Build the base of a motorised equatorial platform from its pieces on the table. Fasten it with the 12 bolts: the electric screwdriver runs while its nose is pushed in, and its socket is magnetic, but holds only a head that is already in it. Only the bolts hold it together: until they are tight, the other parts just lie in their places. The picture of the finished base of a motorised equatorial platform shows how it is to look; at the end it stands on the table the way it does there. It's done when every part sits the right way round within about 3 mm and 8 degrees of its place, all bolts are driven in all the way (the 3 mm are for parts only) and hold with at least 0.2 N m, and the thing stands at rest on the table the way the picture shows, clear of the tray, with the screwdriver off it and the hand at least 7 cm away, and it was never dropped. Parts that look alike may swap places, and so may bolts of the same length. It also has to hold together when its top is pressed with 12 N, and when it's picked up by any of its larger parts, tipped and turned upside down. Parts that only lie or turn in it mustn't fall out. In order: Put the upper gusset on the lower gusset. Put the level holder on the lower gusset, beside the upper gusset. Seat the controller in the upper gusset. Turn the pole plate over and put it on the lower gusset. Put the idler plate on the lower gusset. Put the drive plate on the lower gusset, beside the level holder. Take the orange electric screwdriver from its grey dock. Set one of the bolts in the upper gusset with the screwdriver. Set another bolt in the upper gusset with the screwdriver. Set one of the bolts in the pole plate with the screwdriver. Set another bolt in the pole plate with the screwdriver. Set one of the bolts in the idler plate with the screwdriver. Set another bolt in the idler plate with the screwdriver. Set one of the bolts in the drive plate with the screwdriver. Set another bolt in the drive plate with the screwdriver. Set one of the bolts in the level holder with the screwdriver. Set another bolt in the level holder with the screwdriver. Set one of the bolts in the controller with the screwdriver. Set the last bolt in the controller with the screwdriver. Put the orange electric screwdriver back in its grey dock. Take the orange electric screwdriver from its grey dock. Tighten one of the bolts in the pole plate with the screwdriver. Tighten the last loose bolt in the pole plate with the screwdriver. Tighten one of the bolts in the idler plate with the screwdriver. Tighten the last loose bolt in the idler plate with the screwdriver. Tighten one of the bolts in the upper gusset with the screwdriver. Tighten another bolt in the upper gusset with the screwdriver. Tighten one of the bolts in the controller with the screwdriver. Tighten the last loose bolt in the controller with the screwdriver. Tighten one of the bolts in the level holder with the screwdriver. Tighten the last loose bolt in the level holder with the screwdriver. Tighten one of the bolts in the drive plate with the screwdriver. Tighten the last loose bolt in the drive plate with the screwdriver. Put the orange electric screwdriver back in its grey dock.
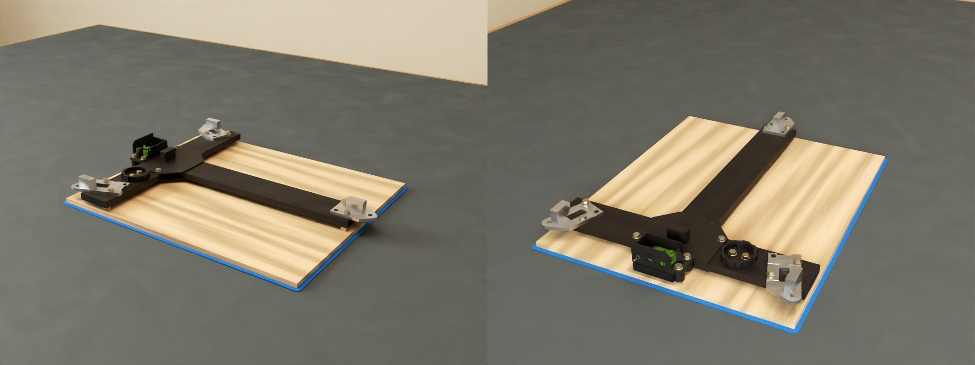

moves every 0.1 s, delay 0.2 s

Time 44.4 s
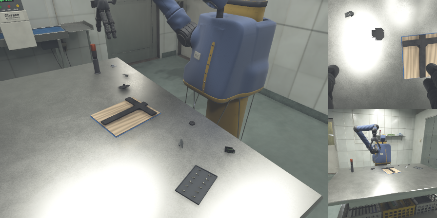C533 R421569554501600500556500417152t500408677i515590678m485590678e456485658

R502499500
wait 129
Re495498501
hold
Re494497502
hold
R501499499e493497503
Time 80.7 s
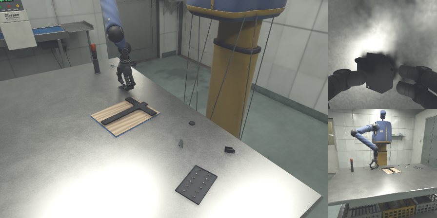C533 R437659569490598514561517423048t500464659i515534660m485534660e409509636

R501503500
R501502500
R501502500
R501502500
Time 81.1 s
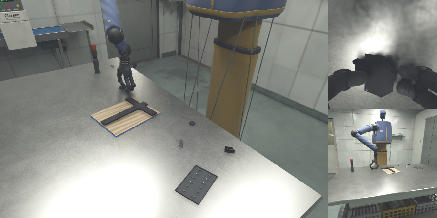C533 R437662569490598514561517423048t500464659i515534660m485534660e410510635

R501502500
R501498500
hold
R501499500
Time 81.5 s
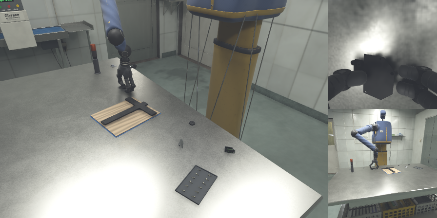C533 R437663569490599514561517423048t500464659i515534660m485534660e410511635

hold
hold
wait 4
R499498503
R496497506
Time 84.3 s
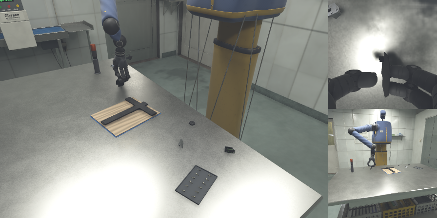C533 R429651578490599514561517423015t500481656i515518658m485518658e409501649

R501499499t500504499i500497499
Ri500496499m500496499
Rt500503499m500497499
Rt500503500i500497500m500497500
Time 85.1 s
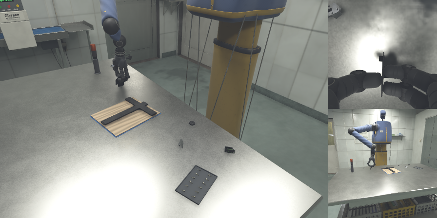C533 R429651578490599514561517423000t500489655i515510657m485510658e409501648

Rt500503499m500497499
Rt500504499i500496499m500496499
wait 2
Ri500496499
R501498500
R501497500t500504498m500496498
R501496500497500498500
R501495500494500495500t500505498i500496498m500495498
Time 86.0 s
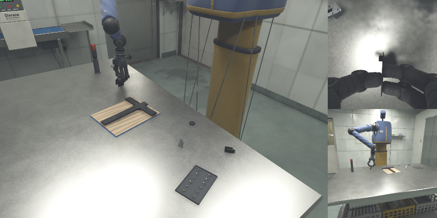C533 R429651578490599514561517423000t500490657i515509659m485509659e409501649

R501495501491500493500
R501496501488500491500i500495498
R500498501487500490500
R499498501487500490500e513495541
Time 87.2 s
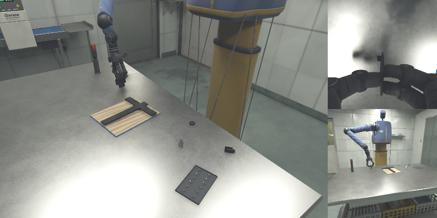C533 R429651578513598484561479423000t500490657i515509659m485509659e417498677

R497503506t500499500i500501500m500501500
R496504506
R496506506t500489502i500511500m500511501
R496508505t500484502i500514500m500514501
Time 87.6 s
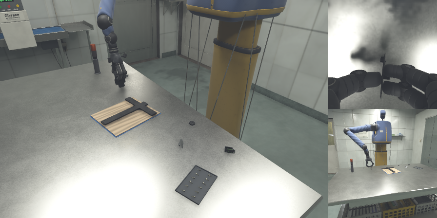C533 R427653580513598484561479423001t500488657i515511659m485511659e418499678

R496510505t500490501i500510501m500508501
R496512506t500489501i500511500m500515502
R497514507500500500500t500488501i500512501m500523505
R498515507498500498500i500511500m500527507e501506500
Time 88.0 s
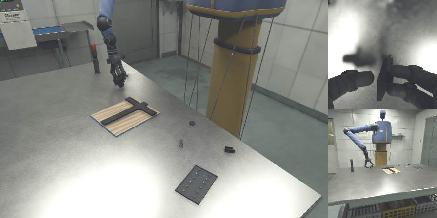C533 R425655582513598483561479423022t500475659i515523660m485516655e418500679

R499513507m500528509
R497505506m500507502
R496499507m500496500
R495499508t500501499m500492499
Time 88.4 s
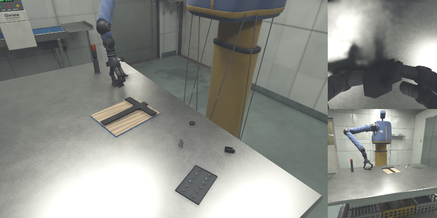C533 R423661585516597481560476424052t500463660i515534660m485542661e419501680

R496499506
hold
R501498500500500500500
hold
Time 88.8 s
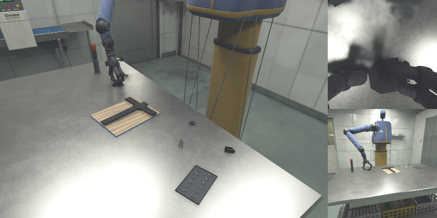C533 R421661588515597481560476424048t500464659i515535660m485536660e420501682

hold
R501499500
hold
R501497500
R501495500
R501491500
R502487499501500501500
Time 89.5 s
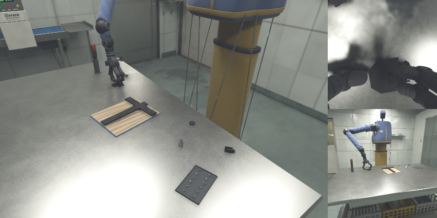C533 R421660588515597481560476424048t500464659i515535660m485535660e420500682

R504482497503500503500t500497506i500509513m500508513
R506478494506500505500t500488516i500515518m500515518
R508476491509500507500t500485517e490490482
R509476489511500508500t500489511i500507507
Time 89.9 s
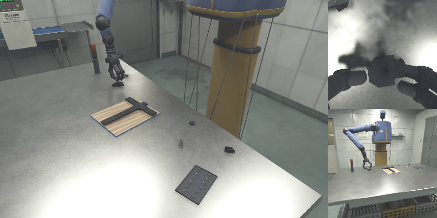C533 R422653587511598485561482423061t500460666i515544672m485544671e419497683

R508481490510500507500t500493504i500502502
R506486492507500505500t500496500
R503491495505500503500t500500499
hold
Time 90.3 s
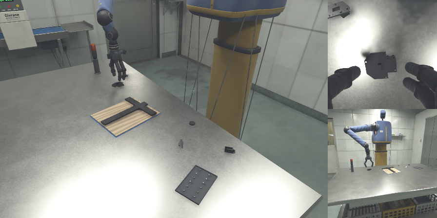C533 R424646584501600498562498421081t500447677i515551678m485550678e415494673

hold
hold
hold
hold
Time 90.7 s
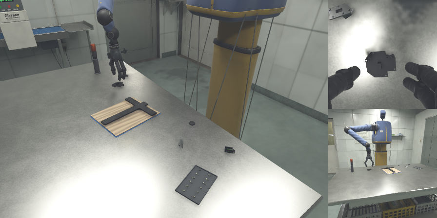C533 R424645584500600500562500421080t500448677i515551678m485550678e414494671

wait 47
Rt500501500i500498500m500498500
R500501500500502500500t500509492i500490491m500490490
R499505500500505499500t500512488i500488488m500488487
R497511500500510497500t500512485i500487483m500487484
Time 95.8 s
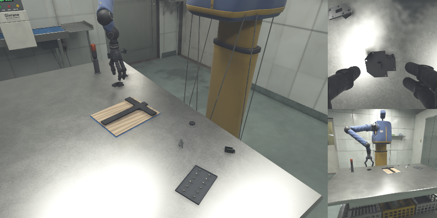C533 R424645583501600500561500421078t500449677i515550678m485549678e414494671

R494517500501515495500t500511491i500496497m500497498
R493520500501518495500t500506500i500498502m500498502
R494520500500518495500t500508501i500495502m500495501e501512496
R495515500500515496500t500511498i500489497m500488496
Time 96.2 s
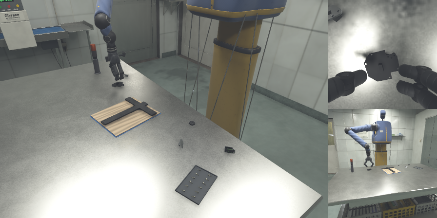C533 R422653584507600501543498410049t500466662i515537667m485537666e414499669

R498510500500510497500t500510497m500490496
R501504499499505498500t500506496i500493496m500493496
Rt500493499i500500496m500501497
R501499500t500494500
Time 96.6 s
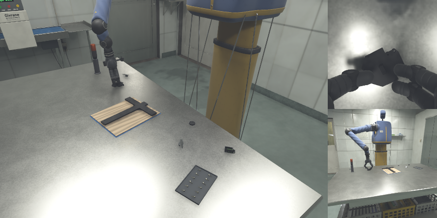C533 R420658583512599499528496404028t500476661i515527664m485526663e414502668

R501499500t500491500i500506498m500507499
Rt500496499m500505500
hold
Rt500499499
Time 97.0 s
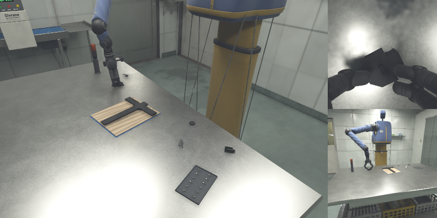C533 R420658583513599499528495404040t500468660i515530660m485530660e414503668

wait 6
R501499500t500506500i500493500m500493500
R501501500501500501500i500489500m500489500
R502503500502500501500i500494500m500495500
R502504499t500503500i500495500m500495500
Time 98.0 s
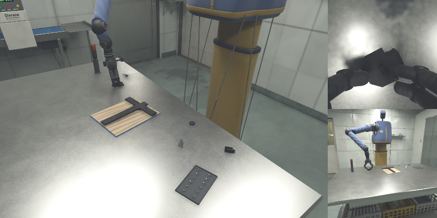C533 R420658583512599499528495404036t500470659i515528660m485528660e414503668

R501504499t500502500i500497500m500497500
R501503500t500503500
R502503501t500504500
R502503501t500501499m500499499
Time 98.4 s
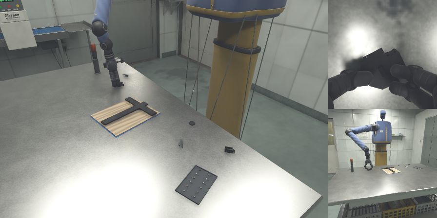C533 R420661583512599500528497404025t500474659i515521660m485522660e414504666

R502503500t500502499i500498499m500497499
R502503500t500503498i500496498m500496498
R502503500m500497499
Rt500501501i500502501m500502501
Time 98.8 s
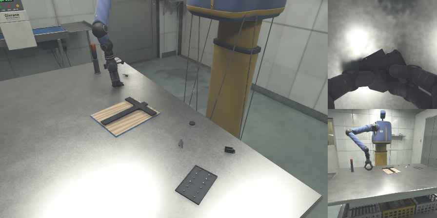C533 R421663583512599500528497404020t500477658i515520660m485519660e414505666

R501498500
Ri500504502m500504502
Rt500499502i500503502m500503501
Ri500503502
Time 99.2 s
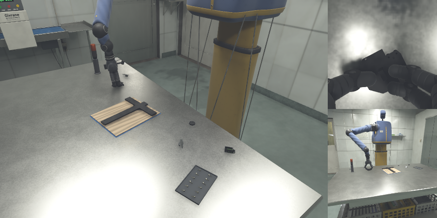C533 R421663584512599500528497404019t500479658i515520660m485520660e414506665

hold
Rt500498501
Rt500498501m500499500
Rt500505500i500496500m500495500
Rt500505500i500495500
Rm500495500
Rt500503500i500495500m500495500
Rt500503500i500495500m500495500
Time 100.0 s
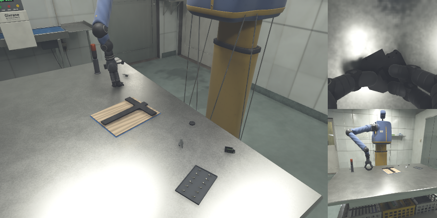C533 R421663583512599500528497404012t500483658i515517660m485517660e414506665

Rm500495500
Rt500503500i500496500m500495500
Rt500503500i500496500m500495500
Rt500504500i500499500m500496500
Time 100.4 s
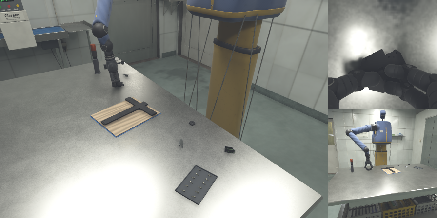C533 R421663583512599500528497404005t500485658i515512660m485512660e414506665

Rt500499500m500501500
Rt500500499i500499499m500500499
Rt500502498i500497498m500499498
Rt500504498i500496498m500497498
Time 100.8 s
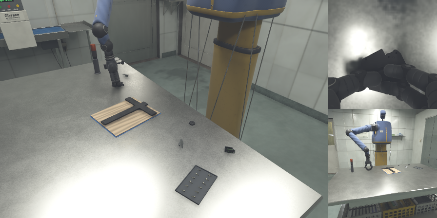C533 R421663583512599500528497404000t500487658i515511660m485509660e414506665

hold
Ri500496499
Rm500499500
hold
R501496500i500495498m500499500
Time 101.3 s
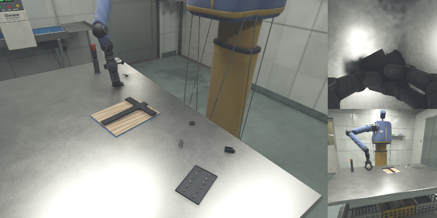C533 R421663584512599500528497404000t500488658i515511659m485506658e414506665

R501493500
R501490499t500504498
R501489499
R501491499
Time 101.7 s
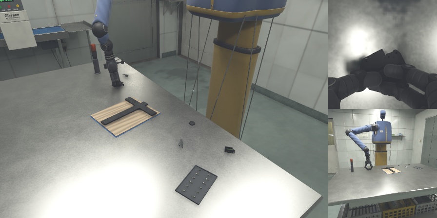C533 R421661584512599500528497404000t500488658i515511660m485505658e414504666

Ri500494498m500499500
hold
hold
Ri500494497
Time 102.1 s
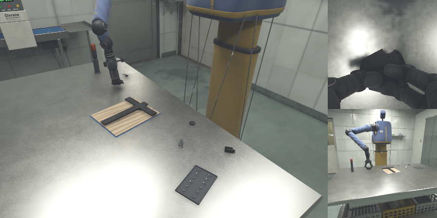C533 R420659583512599500528497404000t500488658i515511660m485505658e414504667

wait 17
Rt500504498
hold
Ri500493496
hold
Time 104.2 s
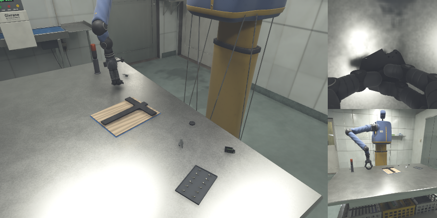C533 R420659583512599500528497404000t500488659i515511661m485504658e414504667

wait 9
R501495500
R502492500
R503487498500499500500
R504484495500497500500
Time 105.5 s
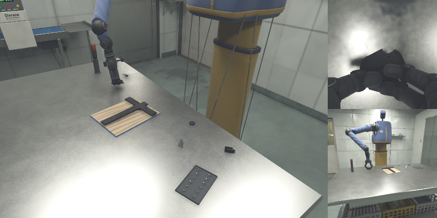C533 R420658583512599500528497404000t500488659i515511660m485504658e414503667

R508482488500494500500
R512483481500490501500
R518487473500484501500e492497475
R522492466499480502500
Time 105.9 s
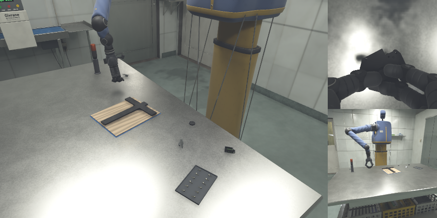C533 R423652580511599501534497406000t500488659i515511660m485504658e414501667

R525495461499478502500e490502459
R527497460500476502500
R528498459499475502500
R529498458499476501500
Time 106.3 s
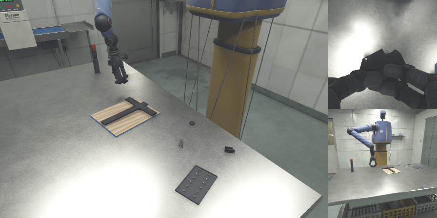C533 R432649565508600502561497421000t500488659i515511660m485504658e410501653

R528498458498476501500e497504452
R528498458498475502500
R528499458498475502500
R528499458498476501500e503504453
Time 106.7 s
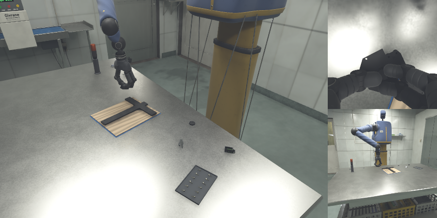C533 R445649544504600503589497454000t500488659i515511660m485504658e407503626

R527499459498476501500
R527499459497476501500
R527500461498477500500e507502458
R525500464498479500500
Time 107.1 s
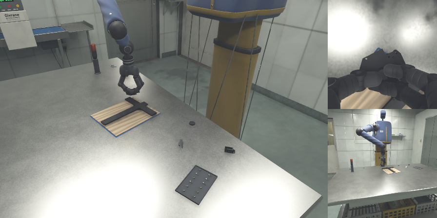C533 R455649528502600501599498485000t500488659i515511660m485504658e408505610

R520503471498482500500
R516507478498486500500
R510509486499491500500e505505484
R506509493499496500500
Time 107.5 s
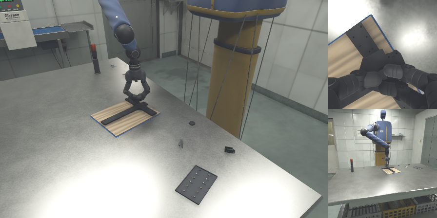C533 R465652512502600499598498518000t500488659i515511660m485504658e413507590

R503507496
R502504500
R501501501
R501500500500499501500
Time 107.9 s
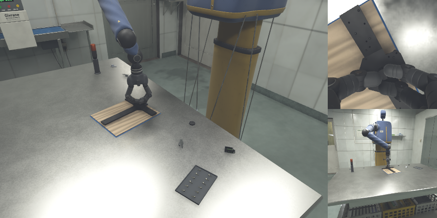C533 R467655510503600498598498521000t500488659i515511660m485504658e414508587

hold
R501498500500500500500
R501498500
hold
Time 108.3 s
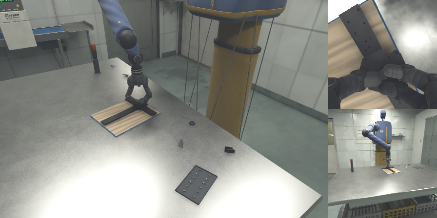C533 R467656510502600498598498522000t500488659i515511660m485504658e414509587

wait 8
R501499500
R501501500500499500500
R502503500
R502502500
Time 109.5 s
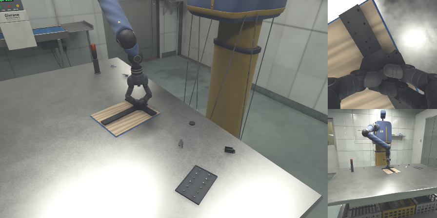C533 R466656510502600498597498522000t500488659i515511660m485504658e414509587

R502501500
R502502500
R502502500i500492495
R501501499
